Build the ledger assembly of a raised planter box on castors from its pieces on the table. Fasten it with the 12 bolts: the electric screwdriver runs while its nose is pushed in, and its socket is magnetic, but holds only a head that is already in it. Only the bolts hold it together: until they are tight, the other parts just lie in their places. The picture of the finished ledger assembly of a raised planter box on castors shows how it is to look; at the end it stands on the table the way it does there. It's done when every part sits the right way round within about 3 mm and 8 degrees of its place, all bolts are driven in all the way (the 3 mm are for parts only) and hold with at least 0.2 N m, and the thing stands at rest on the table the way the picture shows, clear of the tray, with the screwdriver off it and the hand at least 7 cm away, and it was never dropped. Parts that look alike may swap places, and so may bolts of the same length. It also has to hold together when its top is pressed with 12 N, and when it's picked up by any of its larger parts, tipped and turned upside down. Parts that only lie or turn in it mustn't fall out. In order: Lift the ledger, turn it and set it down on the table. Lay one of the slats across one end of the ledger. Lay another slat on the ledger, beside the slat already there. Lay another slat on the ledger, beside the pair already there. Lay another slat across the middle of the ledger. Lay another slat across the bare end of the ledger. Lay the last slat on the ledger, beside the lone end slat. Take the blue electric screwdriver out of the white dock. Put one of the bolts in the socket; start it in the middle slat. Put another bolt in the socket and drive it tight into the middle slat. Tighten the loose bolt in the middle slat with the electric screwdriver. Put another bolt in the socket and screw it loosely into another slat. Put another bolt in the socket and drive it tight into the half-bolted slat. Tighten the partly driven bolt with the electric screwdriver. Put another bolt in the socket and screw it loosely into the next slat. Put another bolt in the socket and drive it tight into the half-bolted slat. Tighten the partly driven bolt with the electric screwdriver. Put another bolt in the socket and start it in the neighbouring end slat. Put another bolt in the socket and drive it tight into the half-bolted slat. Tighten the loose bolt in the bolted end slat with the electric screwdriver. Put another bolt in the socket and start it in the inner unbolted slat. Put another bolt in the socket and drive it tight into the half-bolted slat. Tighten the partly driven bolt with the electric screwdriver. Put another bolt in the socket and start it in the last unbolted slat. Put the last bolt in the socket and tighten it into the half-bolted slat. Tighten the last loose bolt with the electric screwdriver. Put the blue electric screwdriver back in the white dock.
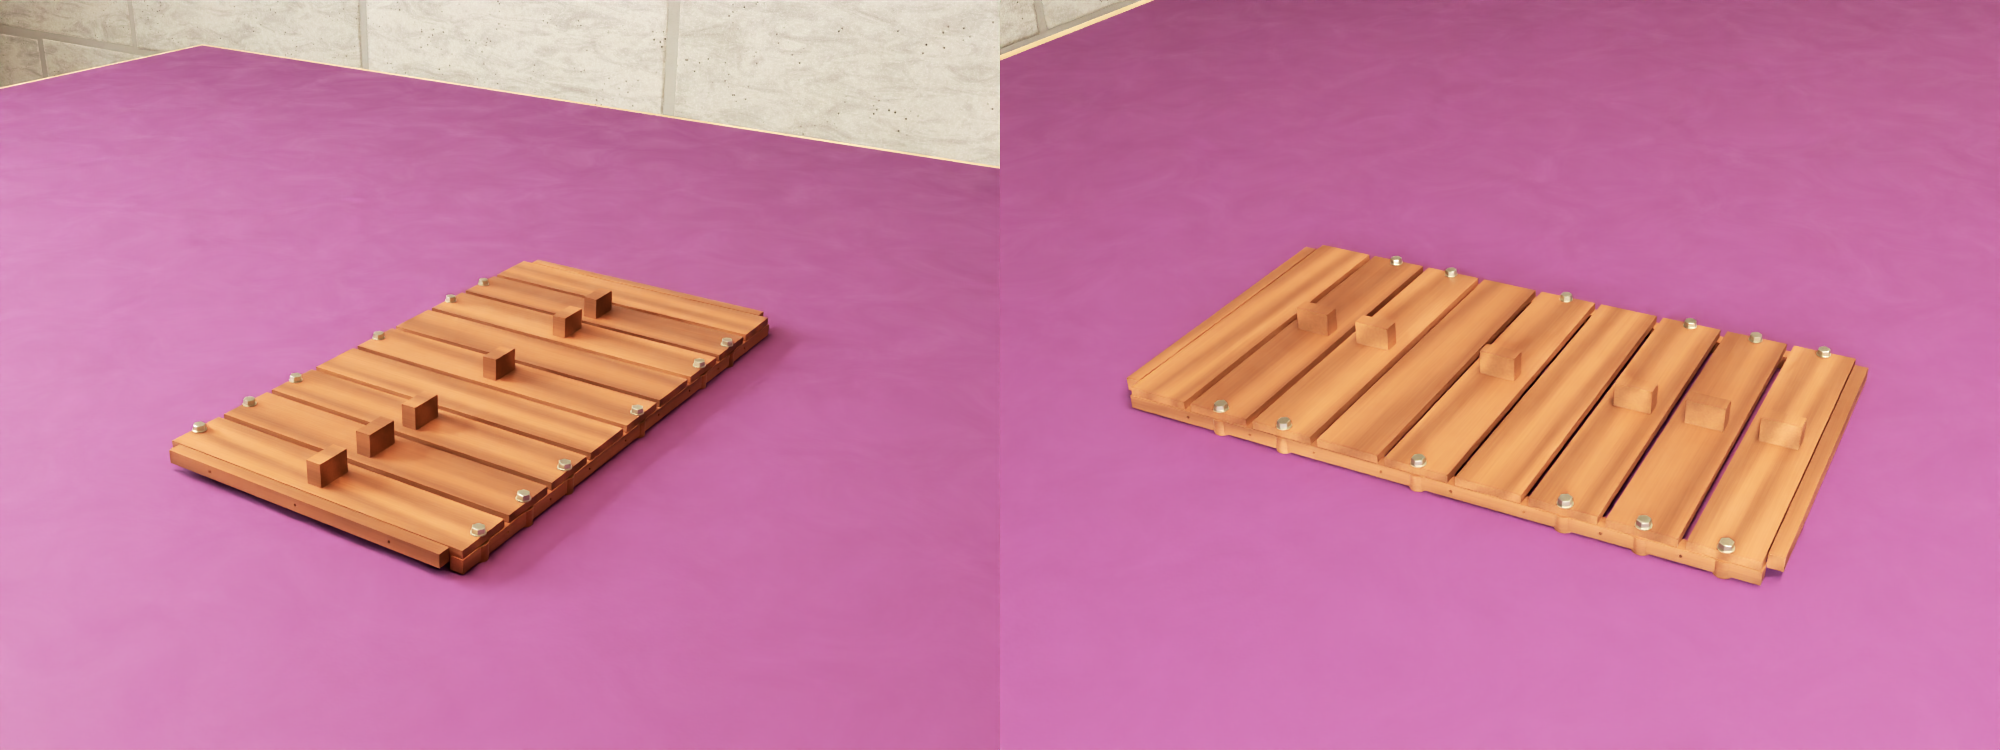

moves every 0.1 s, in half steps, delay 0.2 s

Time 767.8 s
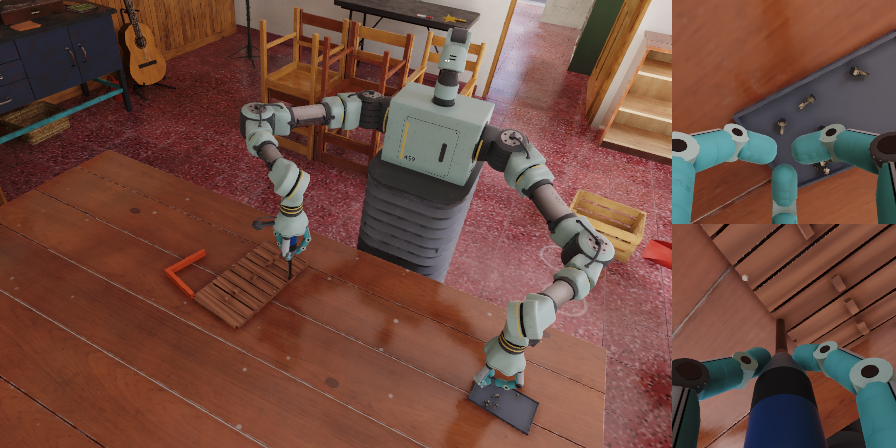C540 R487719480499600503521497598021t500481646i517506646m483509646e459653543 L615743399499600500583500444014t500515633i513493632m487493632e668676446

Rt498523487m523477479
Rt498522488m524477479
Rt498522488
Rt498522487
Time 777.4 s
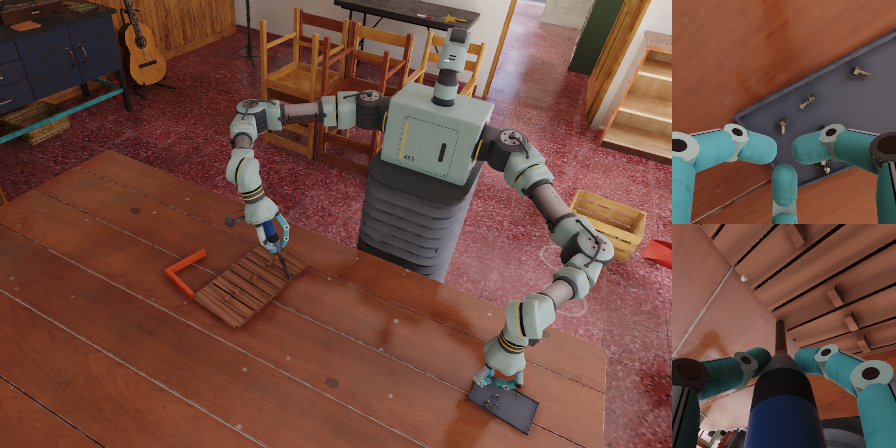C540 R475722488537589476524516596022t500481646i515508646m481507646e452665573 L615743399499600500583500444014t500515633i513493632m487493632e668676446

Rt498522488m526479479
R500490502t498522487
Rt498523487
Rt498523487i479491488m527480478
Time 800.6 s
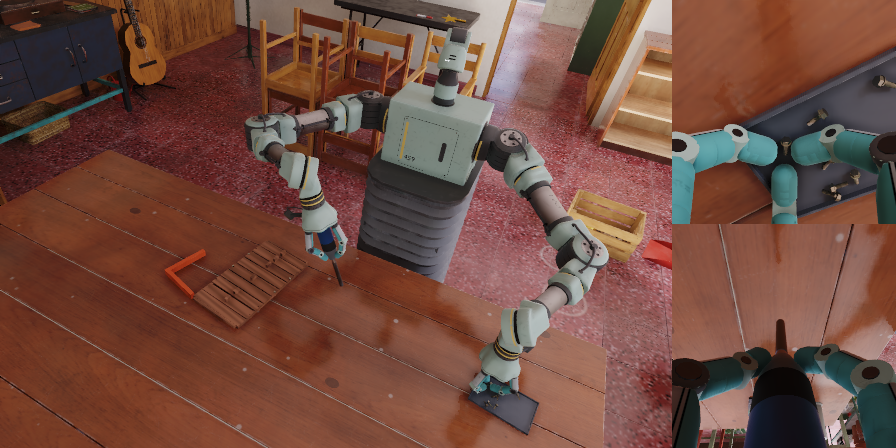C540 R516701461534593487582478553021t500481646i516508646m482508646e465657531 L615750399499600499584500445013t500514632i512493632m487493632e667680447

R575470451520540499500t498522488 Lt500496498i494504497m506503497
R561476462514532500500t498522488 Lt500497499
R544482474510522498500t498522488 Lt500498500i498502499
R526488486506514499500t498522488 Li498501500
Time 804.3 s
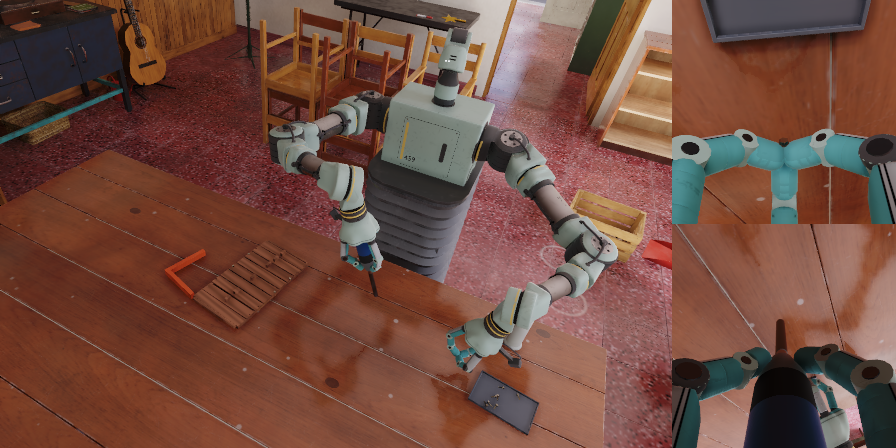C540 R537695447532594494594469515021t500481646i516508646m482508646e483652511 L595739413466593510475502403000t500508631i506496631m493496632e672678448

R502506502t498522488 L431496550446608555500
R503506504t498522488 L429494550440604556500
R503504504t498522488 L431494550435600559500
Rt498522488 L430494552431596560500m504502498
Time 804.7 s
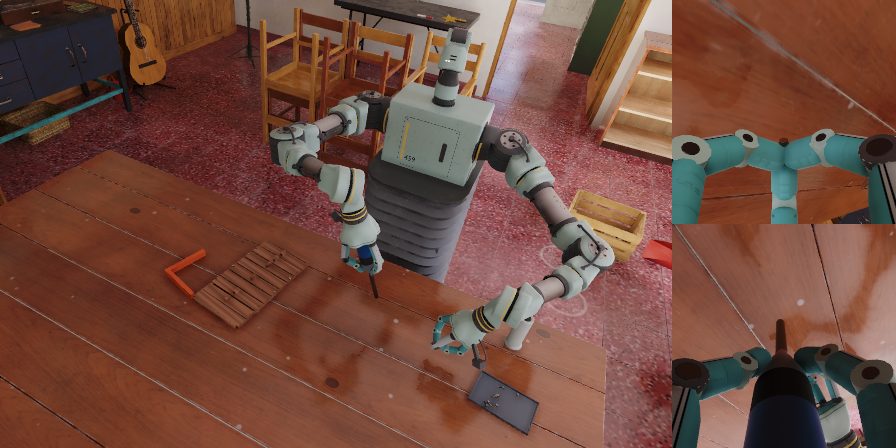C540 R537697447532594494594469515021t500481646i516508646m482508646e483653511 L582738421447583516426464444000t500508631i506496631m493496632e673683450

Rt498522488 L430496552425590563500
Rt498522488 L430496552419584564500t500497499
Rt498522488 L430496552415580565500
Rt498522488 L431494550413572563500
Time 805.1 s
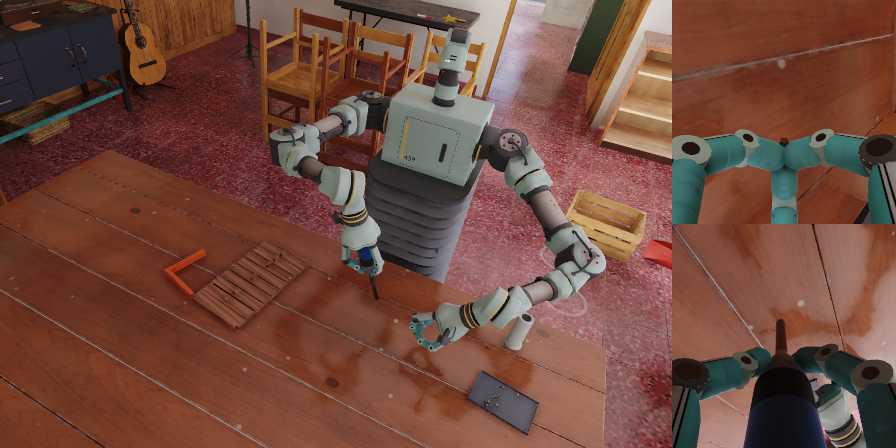C540 R538698447532594494594469515021t500481646i516508646m482508646e483653511 L570738430431569522431428510000t500508631i506496631m493496632e672690452

Rt498522488 L429494550415564563500i497502498
Rt498522488 L434492545424552555500
Rt498522488 L443488538438538545500
Rt498522488 L456486528458524529500
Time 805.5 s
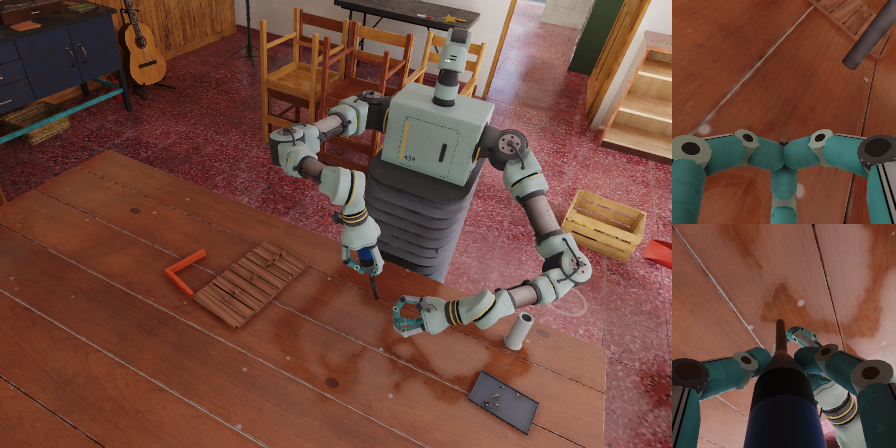C540 R538698447532594494594469515021t500481646i516508646m482508646e483653511 L557737438418552525478431569000t500508632i506496631m493496632e668700456

Rt498522488 L469486519477514518500t500497498
Rt498522488 L482488511
Rt498522488 L491490506496502503500
Rt498522488
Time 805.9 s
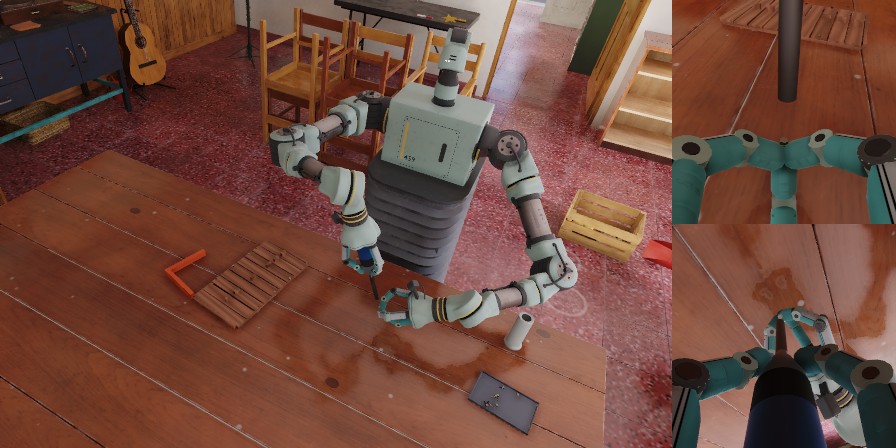C540 R538698447532594494594469515021t500481646i516508646m482508646e483653511 L548735443413541527505453588000t500508632i506496631m493496632e663706458

Rt498522488
Rt498522488
Rt498522488
Rt498522488
Rt498522488
Rt498522488
Rt498522488
Rt498522488
Rt498522488
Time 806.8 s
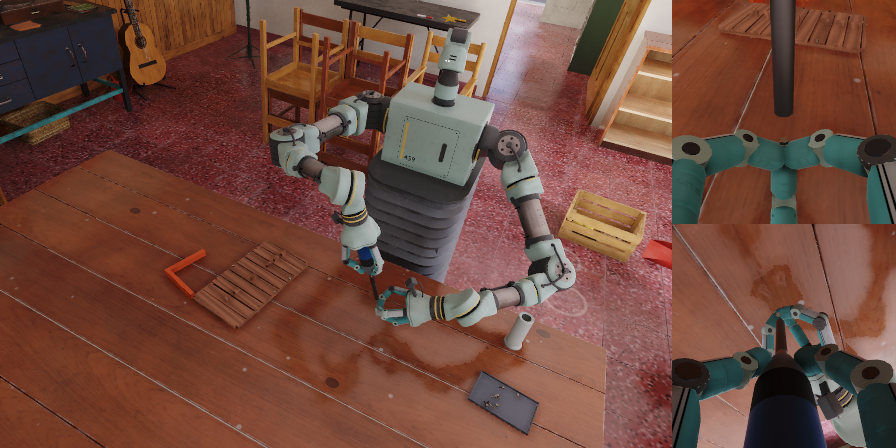C540 R538698447532594494594469515021t500481646i516508646m482508646e483653511 L547734444413541527507454589000t500508632i506496631m493496632e663706458

Rt498522488
Rt498522488
Rt498522488
Rt498522488
Rt498522488
Rt498522488
Rt498522488
Rt498522488
Rt498522488
Rt498522488
Rt498522488
Rt498522488m528483479
Rt498522488i478489486
Rt498522488
Rt498522488
Rt498522488
Rt498522488
Rt498522488
Rt498522488
Rt498522488
Rt498522488
Rt498522488
Rt498522488
Rt498522488m527482479
Rt498522488
Rt498522488
Rt498522488m528482479
Rt498522488
Rt498522488
Rt498522488
Rt498522488
Rt498522488
Rt498522488i478490486
R501504504t498522488
R501514504t498522488
R501522504t498522488
R500522502t498522488m527482479
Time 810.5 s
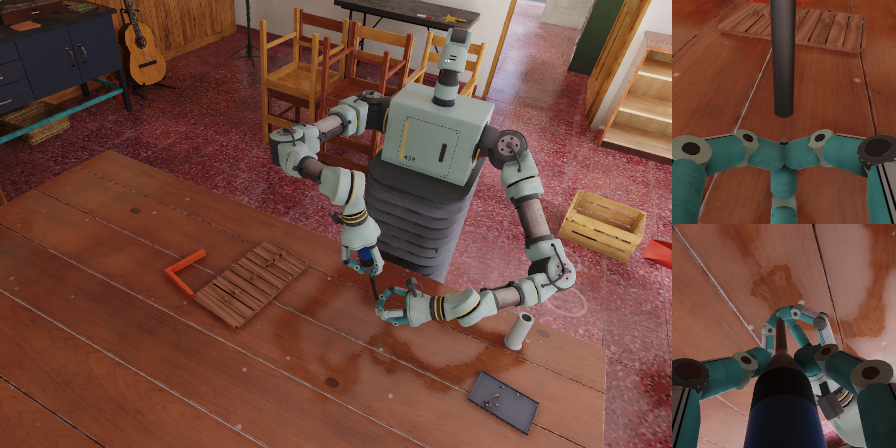C540 R538698447532594493594469515021t500481646i516508646m482508646e483654511 L547734444413541527507454589000t500508632i506496631m493496632e663706458

R502518502t498522488
R504512501t498522488
R505508503t498522488m528482479
R503504504498496500500t498522488
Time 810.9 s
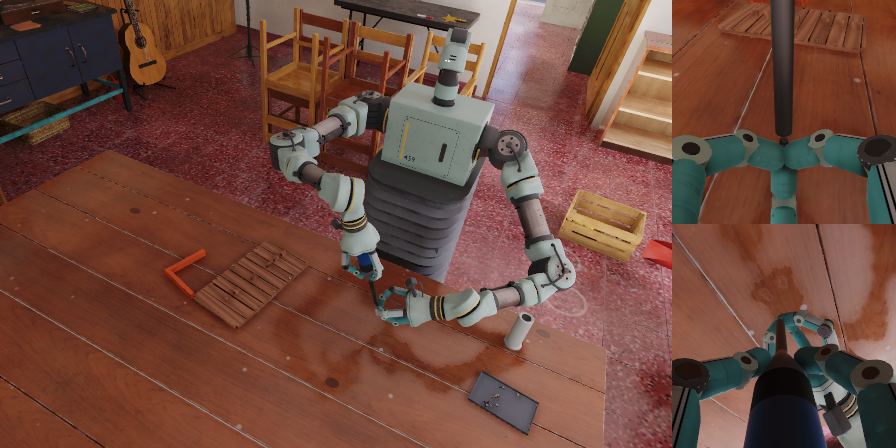C540 R538703447532594494594469515021t500481646i516508646m482508646e483656511 L547734444413541527506454589000t500508632i506496631m493496632e663706458

R501502504490468504500t498522488
R501498504479432508500t498522488
R500496502469402511500t498522488m527482479
R500496502467398511500t498522488
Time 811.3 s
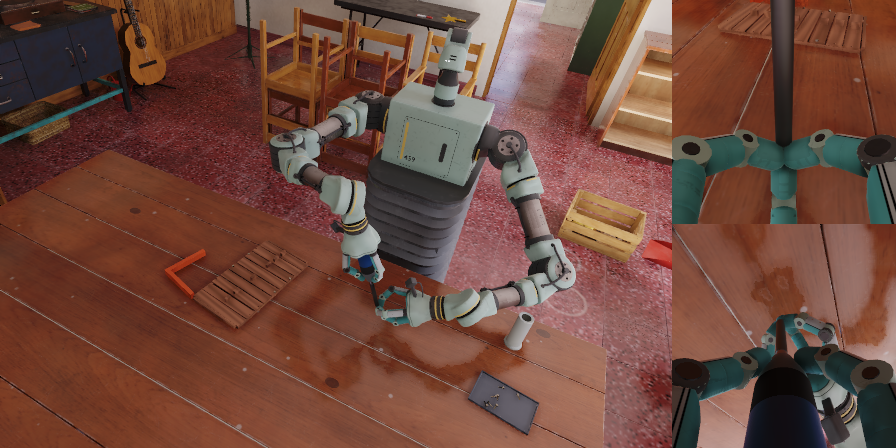C540 R538704447532595494592470524021t500481646i516508646m482508646e484657511 L547734444413541527507454589000t500508632i506496632m493496632e663706458

R500496502487454504500t498522488
R501496504510526496500t498522488m528482479
R499496504527586492500t498522488
R499496504533608491500t498522488
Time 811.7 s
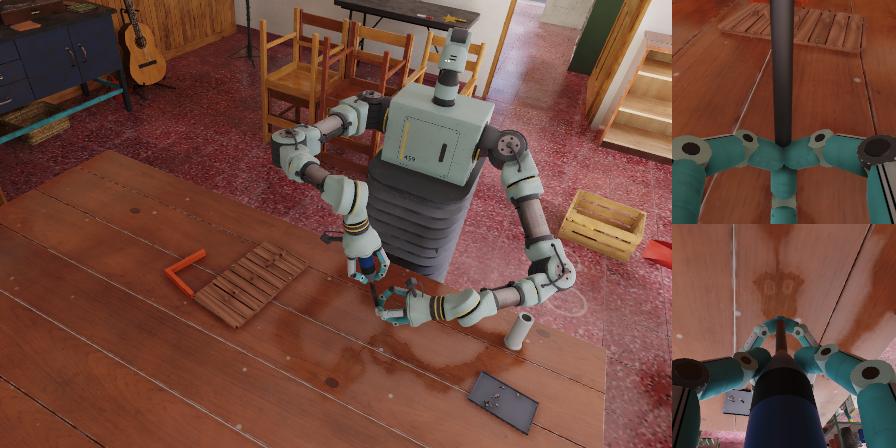C540 R538704446530595494573481566021t500481646i516508646m482508646e484654510 L547734444413541527506454589000t500508632i506496632m493496632e663706458

R499496504535612490500t498522488m527482479 Li497502498
R500496502535610488500t498521488m527483480
R501496504531602491500t498521488m527482479
R501496506525584492500t498522488m528482478
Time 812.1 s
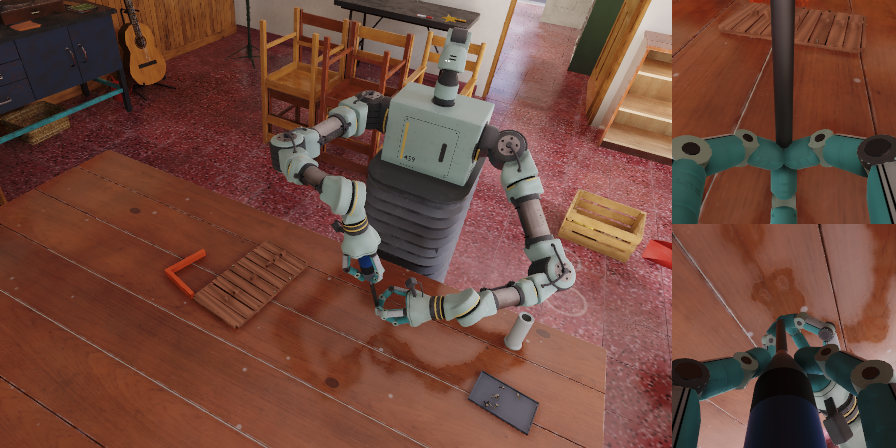C540 R538704447532595494595469508021t500481646i516508646m482508646e484657510 L547734444413541527507454589000t500508632i506496632m493496632e663706458

R499496504508526499500t498522488m528482479
R498496502488460504500t498521488m527483480
R498496502473410508500t498521488 Lt500496497
R500494502467396509500t498521488m528482479
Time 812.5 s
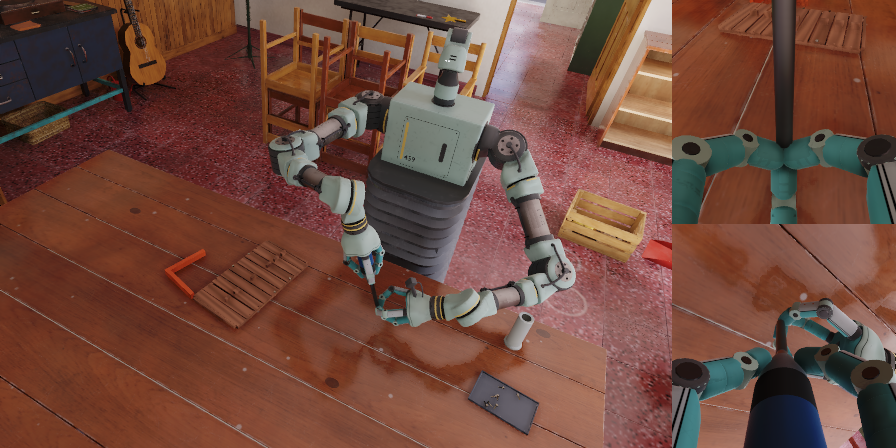C540 R539704447533594492589466468021t500481646i516508646m482508646e483660511 L547734444413541527507454589000t500508632i506496632m493496632e663706458

R501494504479432508500t498521488 Li498502499
R501496504492478503500t498521488
R499496504502506500500t498521488i478489486
Rt498521488
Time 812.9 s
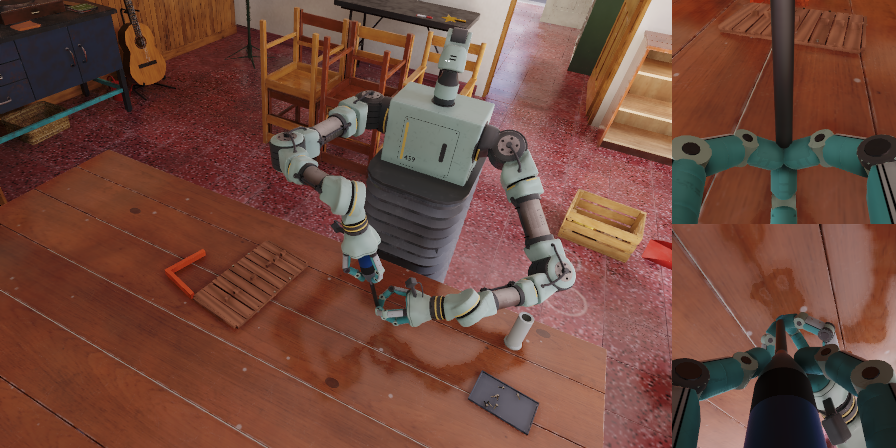C540 R539704447532595494593470520021t500481646i515508646m482508646e484657511 L547734444413540527507454589000t500507632i506496632m493496632e663706458

R498496502502504500500t498521488m528483479
Rt498521488
Rt498521488
Rt498521488
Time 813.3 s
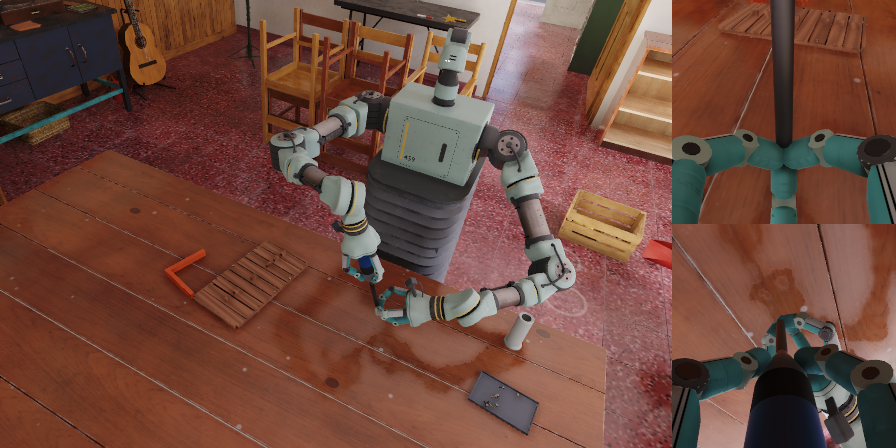C540 R538704447532594494594469515021t500481646i516508646m482508646e484657511 L547734444413541527506454589000t500507632i506496632m493496632e663706458

Rt498521488
Rt498521488
Rt498521488
Rt498521488
Rt498521488
Rt498521488
Rt498521488
Rt498521488
Rt498521488 Li498502500
Rt498521488
Rt498521488
Rt498521488
Rt498521488
Rt498521488
Rt498521488
Rt498521488
Rt498521488
Rt498521488
Rt498521488
Rt498521488
Rt498521488
Rt498521488 Lt500498498i499501499m502501498
Rt498521488 Lt500499500i499500500m501500500
Rt498521488 Lt500502500i501499500m499499500
Rt498521488 Li502499500
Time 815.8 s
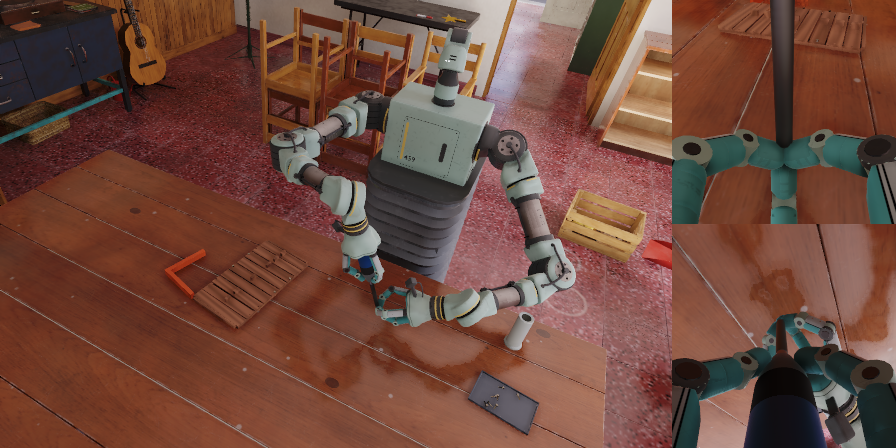C540 R538704447532595494594469515021t500481646i516508646m482508646e484657510 L547734444413541527507454589000t500508632i506496632m493496632e663706458

Rt498521489
Rt498521489 Lm499500500
Rt498521489 Lt500505500i504498500m496498500
Rt498521489 Lt500506500i504498500
Rt498521488
Rt498521488 Lt500501500
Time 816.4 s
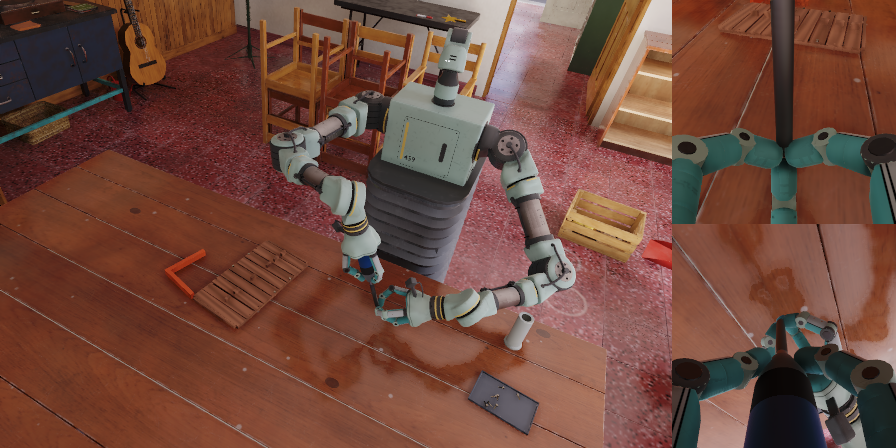C540 R538704447532595494594469515021t500481646i516508646m482508646e484657510 L547734444413540527507454589005t500511632i509494632m491495632e663706458

R499494504t498521489 Li502500500m499499500
R499492504t498521489
R497488505t498521489 L502496502
R495480505t498521489 L508494501
R493476505t498521488 L514490498
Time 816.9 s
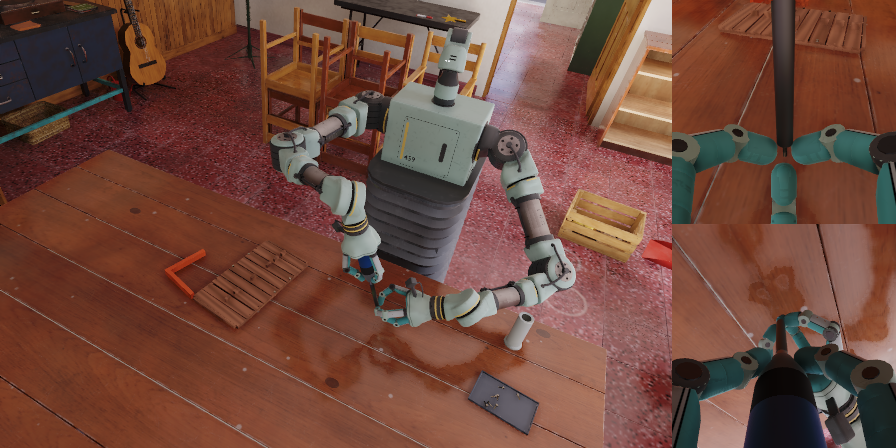C540 R538704447532595494594469515021t500481646i516508646m482508646e484656510 L547734444413541527507454589013t500515632i513493632m488493632e663706458

R493474505t498521488 L518490499
R495480505t498521489 L514490500
Rt498521489 L508494501
Rt498521489
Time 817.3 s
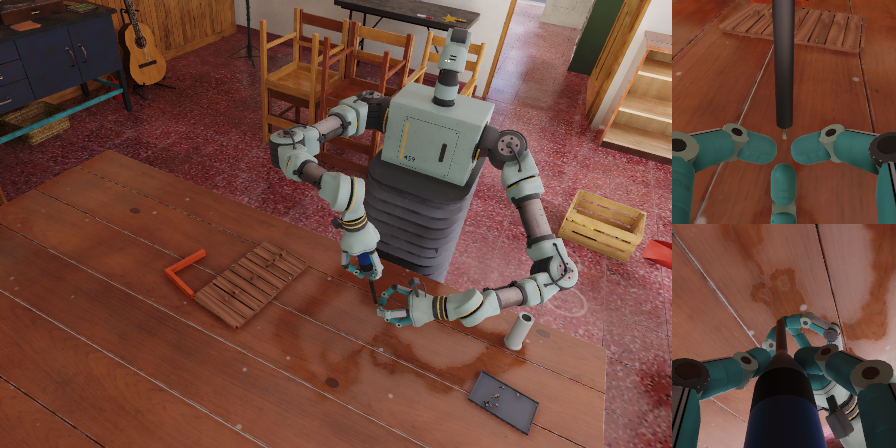C540 R538701447532595494594469515021t500481646i516508646m482508646e483655511 L549733443413540527506454589013t500515632i513493632m487493633e664706458

R501496504t498521488
Rt498521488
Rt498521489
Rt498521489
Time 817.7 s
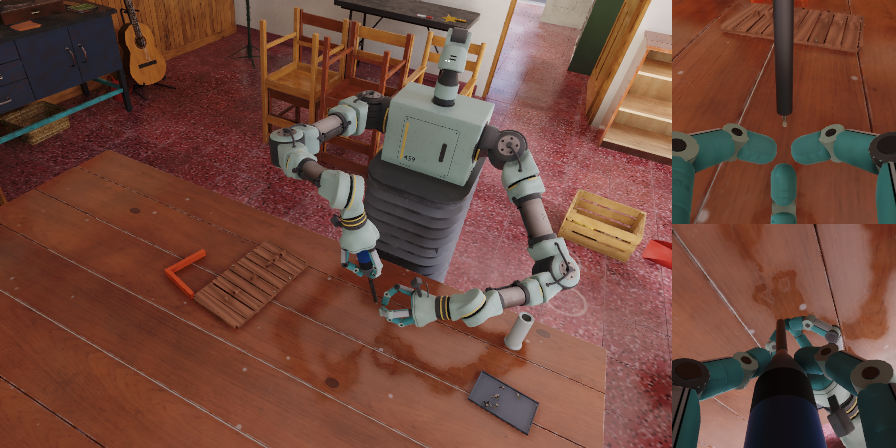C540 R537700447532595494594469515021t500481646i516508646m482508646e483654511 L550733443413541527506454589013t500515632i513493632m487493633e665705458

Rt498521488
Rt498521488
Rt498521488
Rt498521489
Rt498521489
Rt498521489
Rt498521488
Rt498521488
Rt498521488
Rt498521488
Rt498521488
Rt498521489
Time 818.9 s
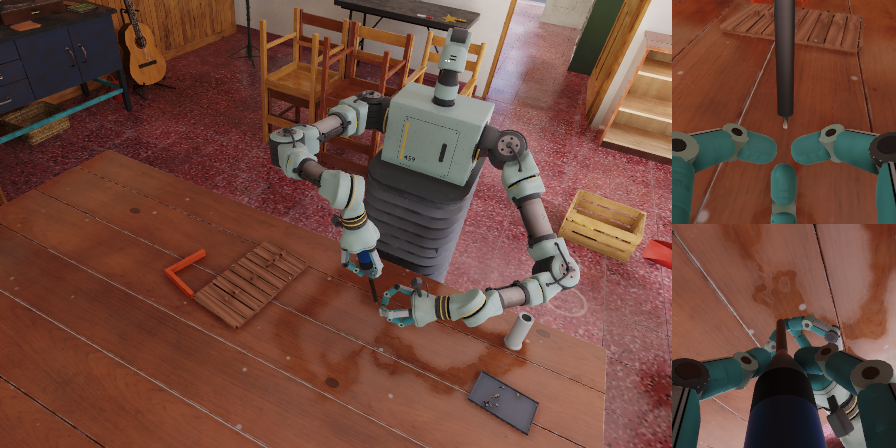C540 R537701447532595494594469515021t500481646i516508646m482508646e483654511 L550733443413541527507454589013t500515632i513493632m487493633e665705458

Rt498521489
Rt498521488
Rt498521488
Rt498521488
Rt498521488
Rt498521488
Rt498521488
Rt498521488
Rt498521488
Rt498521488
Rt498521488
Rt498521488
Rt498521488
Rt498521488
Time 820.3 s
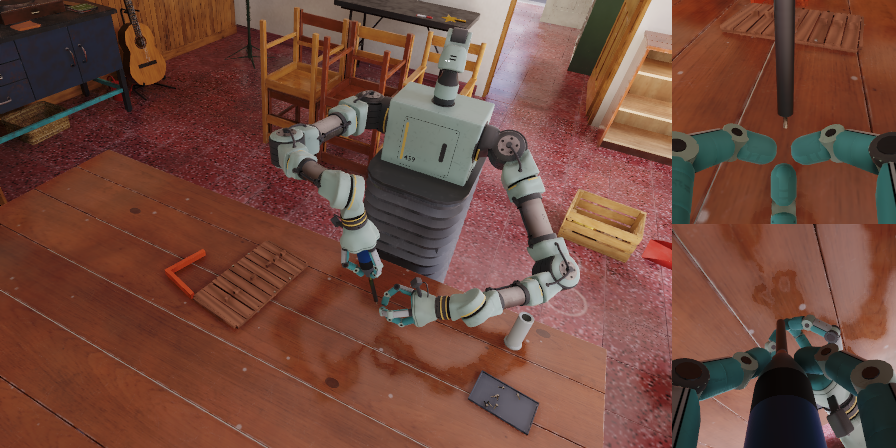C540 R537701447532595494594469515021t500481646i516508646m482508646e483654511 L550733443413541527507454589013t500515632i513493632m487493633e665705458

Rt498521488
Rt498521488
Rt498521488
Rt498521488
Rt498521488
Rt498521488
Rt498521488
Rt498521488
Rt498521488
Rt498521488m529483478
Rt498521488
Rt498521489m528483479
Rt498521488
Rt498521488
Rt498521488
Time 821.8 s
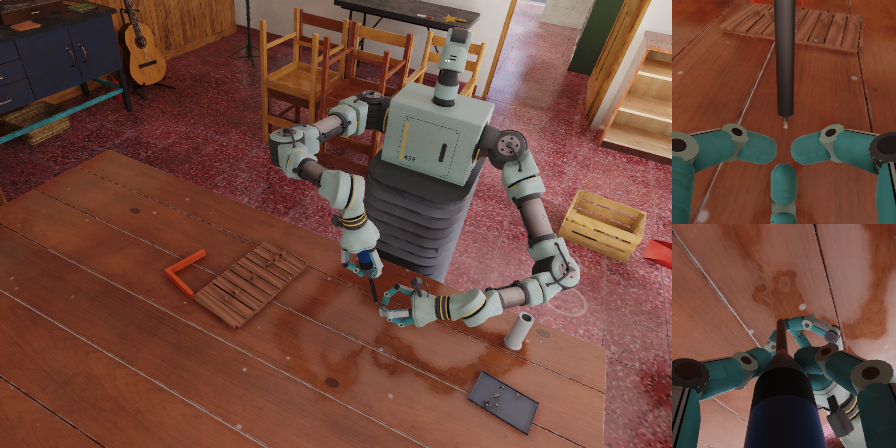C540 R537701447532595494594469515021t500481646i516508646m482508646e483654511 L550733443413541527507454589013t500515632i513493632m487493633e665705458

Rt498521488
Rt498521488i477488485
Rt498521488
Rt498521488
Rt498521488
Rt498521488
Rt498521488
Rt498521488
Rt498521488i477489485
Rt498521488m529483478
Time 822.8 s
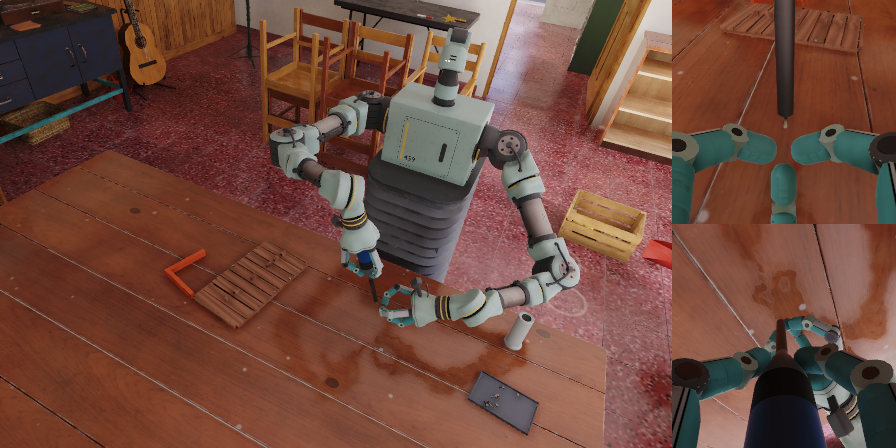C540 R537701447532595494594469515021t500481646i516508646m482508646e483654511 L550733443413541527507454589013t500515632i513493632m487493633e665705458

Rt498521488
Rt498521489m528483479
Rt498521488
Rt498521489
Rt498521488
Rt498521488
Rt498521488
Rt498521488
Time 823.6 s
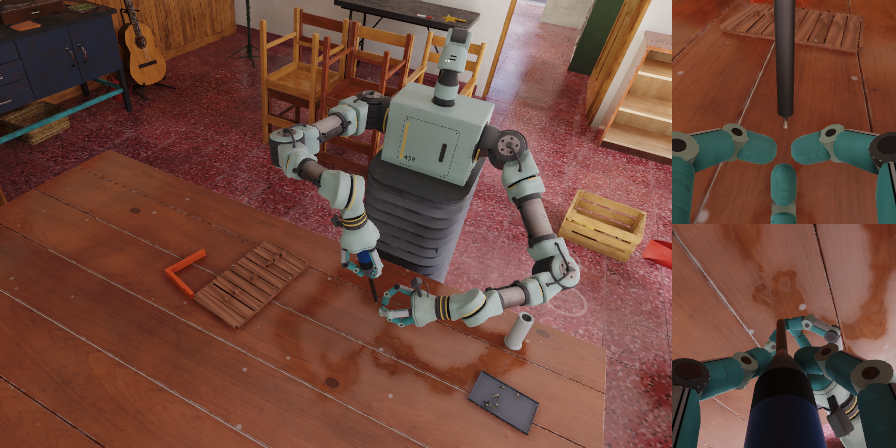C540 R537701447532595494594469515021t500481646i516508646m482508646e483654511 L550733443413541527507454589013t500515632i513493632m487493633e665705458

Rt498521488
Rt498521488
Rt498521488
Rt498521488
Rt498521488
Rt498521488
Rt498521488
Rt498521488
Rt498521488
Rt498521488
Rt498521488
Rt498521488
Rt498521488
Rt498521488
Rt498521488
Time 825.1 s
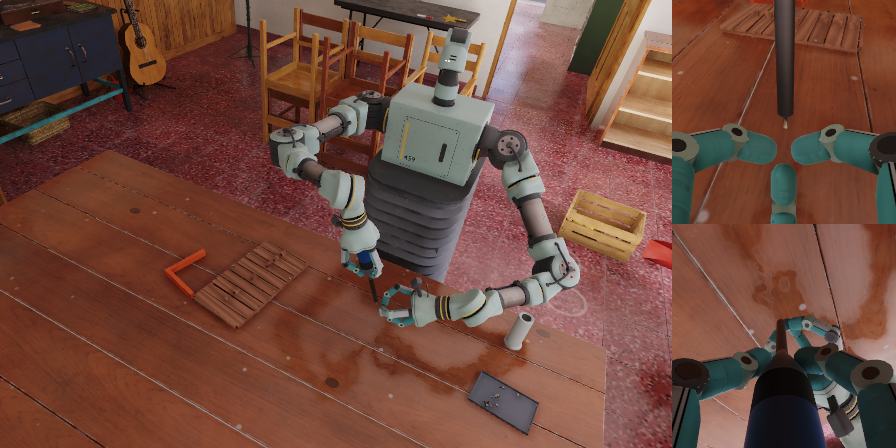C540 R537701447532595494594469515021t500481646i516508646m482508646e483654511 L550733443413541527507454589013t500515632i513493632m487493633e665705458

Rt498521488
Rt498521488
Rt498521488
Rt498521488
Rt498521488
Rt498521488
Rt498521488m529483478
Rt498521488
Rt498521489m529483479
Rt498521489m528483479
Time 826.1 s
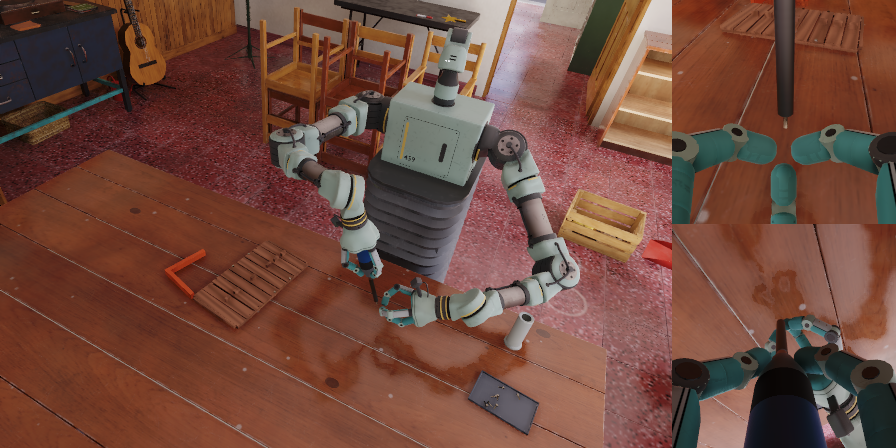C540 R537701447532595494594469515021t500481646i516508646m482508646e483654511 L550733443413541527507454589013t500515632i513493632m487493633e665705458

Rt498521489
Rt498521488
Rt498521488m529483478
Rt498521488
Rt498521489m529483479
Rt498521489
Rt498521489
Rt498521489
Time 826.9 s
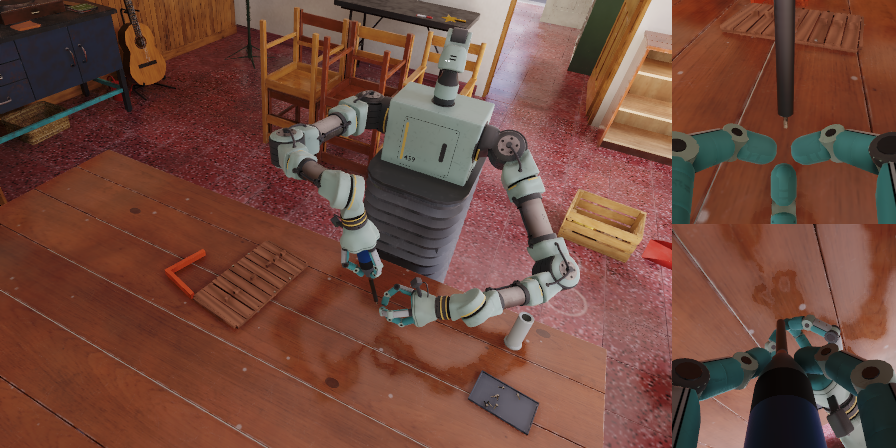C540 R537701447532595494594469515021t500481646i516508646m482508646e483654511 L550733443413541527507454589013t500515632i513493632m487493633e665705458

Rt498521489
Rt498521489
Rt498521489
Rt498521489
Rt498521489
Rt498521489
Rt498521489
Rt498521489
Rt498521489
Rt498521489
Rt498521488
Rt498521489
Rt498521489
Rt498521489
Rt498521489
Rt498521489
Rt498521489
Rt498521489
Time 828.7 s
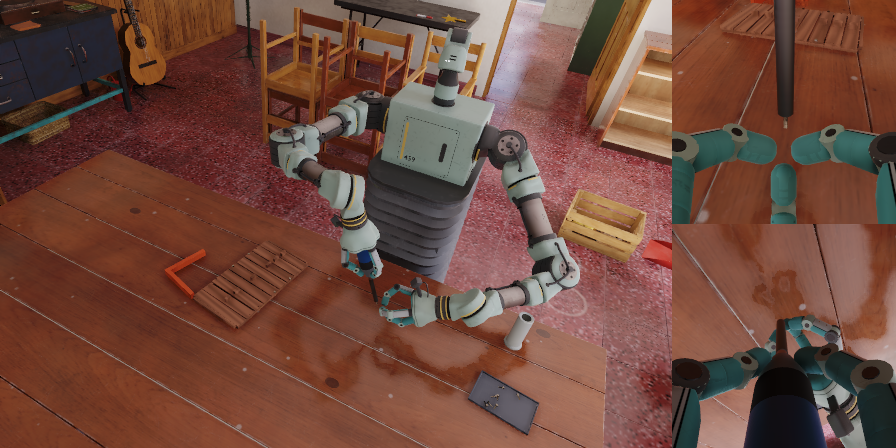C540 R537701447532595494594469515021t500481646i516508646m482508646e483654511 L550733443413541527507454589013t500515632i513493632m487493633e665705458

Rt498521489
Rt498521489
Rt498521489
Rt498521489
Rt498521489
Rt498521489
Rt498521489
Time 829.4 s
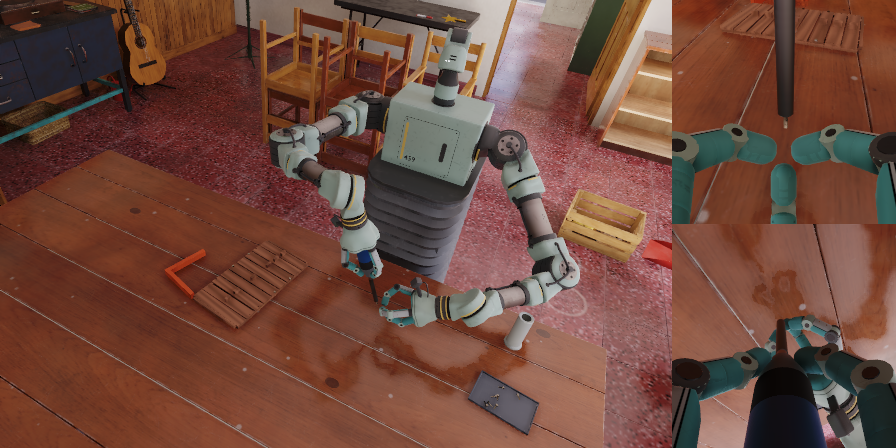C540 R537701447532595494594469515021t500481646i516508646m482508646e483654511 L550733443413541527507454589013t500515632i513493632m487493633e665705458

Rt498521489
Rt498521489
Rt498521489
Rt498521489
Rt498521489
Rt498521489
Rt498521489
Rt498521489
Rt498521489
Rt498521489
Rt498521489
Rt498521489
Rt498521489
Rt498521489
Rt498521489
Rt498521489
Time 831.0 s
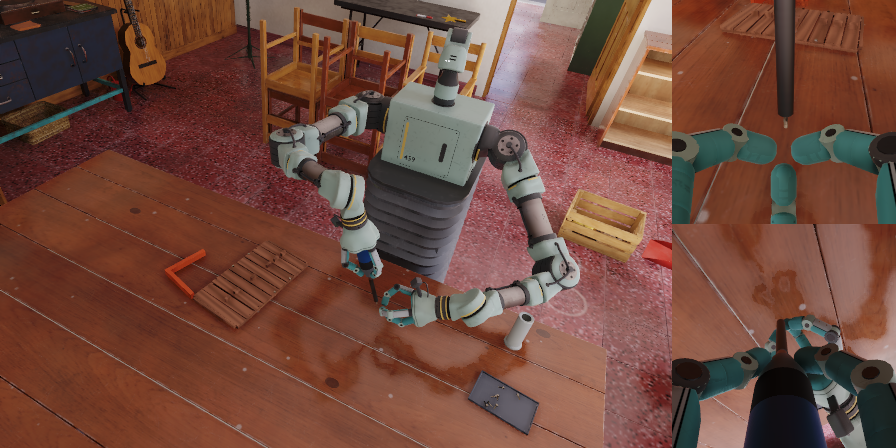C540 R537701447532595494594469515021t500481646i516508646m482508646e483654511 L550733443413541527507454589013t500515632i513493632m487493633e665705458

Rt498521489
Rt498521489
Rt498521489
Rt498521489
Rt498521489
Rt498521489
Rt498521489m529484479
Rt498521489
Rt498521489
Rt498521489
Rt498521489
Rt498521489
Rt498521489
Rt498521489
Rt498521489
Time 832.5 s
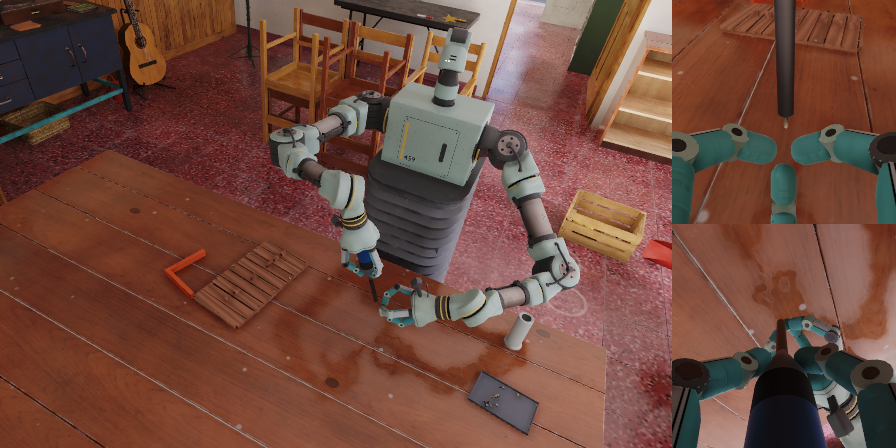C540 R537701447532595494594469515021t500481646i516508646m482508646e483654511 L550733443413541527507454589013t500515632i513493632m487493633e665705458

Rt498521489
Rt498521489
Rt498521489
Rt498521489
Rt498521489
Rt498521489
R495496507498496500500t498521489 L506498499505496495500
